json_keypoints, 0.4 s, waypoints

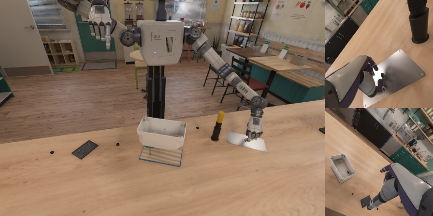R 474 -324 543, 0 0 -100, 100 0 0, 72, tips 15 -12 123, 15 105 124, 6 44 74, -10 40 66, -22 39 59. L 638 397 23, 0 0 -100, -83 56 0, 16, tips 17 -25 106, 17 -69 107, 6 -43 74, -10 -41 66, -21 -40 59. Base. Camera 1192 -284 687, -81 22 -55, 25 97 2
{"right": {"points": [473.2, -323.8, 662.5, 427.6, -324.1, 542.4, 519.5, -324.3, 542.7], "thumb": [15.1, -12.3, 123.0], "index": [15.0, 105.4, 123.7], "middle": [6.0, 43.9, 74.1], "ring": [-9.8, 39.8, 66.2], "little": [-21.5, 38.7, 59.5]}, "left": {"points": [637.6, 396.9, 143.1, 622.8, 407.2, 23.1, 652.8, 387.0, 23.1], "thumb": [17.1, -25.0, 106.3], "index": [17.1, -69.0, 107.2], "middle": [6.4, -43.4, 73.6], "ring": [-9.9, -40.6, 65.6], "little": [-21.2, -39.5, 58.9]}, "base": [0.0, 0.0, 0.000]}

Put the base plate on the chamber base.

{"right": {"thumb": [14.9, -11.9, 123.1], "index": [14.8, 105.7, 124.2], "middle": [6.0, 43.9, 74.0], "ring": [-9.8, 39.9, 66.0], "little": [-21.4, 38.6, 59.4]}, "left": {"points": [636.8, 394.9, 118.1, 621.9, 405.1, -1.9, 652.2, 385.1, -1.8], "thumb": [17.0, -24.8, 106.6], "index": [16.6, -69.0, 107.4], "middle": [6.4, -43.5, 74.3], "ring": [-9.8, -40.6, 65.3], "little": [-21.4, -39.5, 59.7]}}
